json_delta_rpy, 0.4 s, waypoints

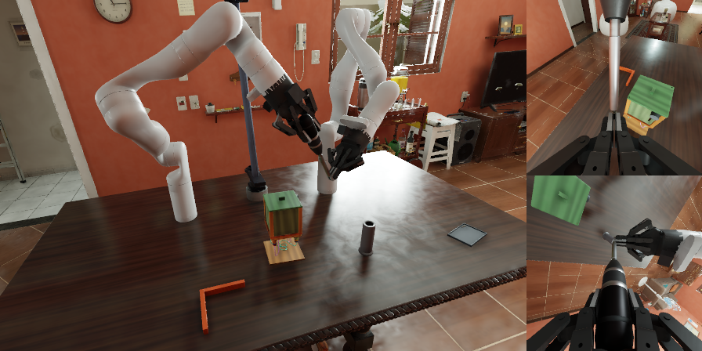R 497 34 455, 14 58 -80, -37 78 50, 36. L 449 142 295, 34 -72 -60, -91 -42 0, 2. Camera 1140 -254 665, -87 22 -43, 27 96 -5

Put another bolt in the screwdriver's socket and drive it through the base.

{"right": {"position": {"x": -0.1, "y": -0.2, "z": 0.9}, "rotation": {"roll": -0.3, "pitch": -0.1, "yaw": 0.2}, "grip": 0.00}, "left": {"position": {"x": 0.9, "y": -2.0, "z": 4.0}, "grip": 0.00}}
